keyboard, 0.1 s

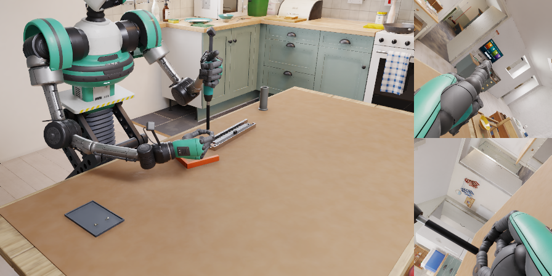R 12 502 1180, 60 -17 78, 79 -4 -61, 0, tips 19 40 107, 19 51 109, 7 45 63, -10 43 56, -22 41 51. L -33 282 1132, -67 -3 -74, -74 1 67, 0, tips 65 -96 79, 21 -45 80, 5 -43 81, -11 -36 77, -29 -50 77. Base. Camera 658, 0 41 91, 100 -1 0

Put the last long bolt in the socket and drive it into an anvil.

R> a1 r1 e1
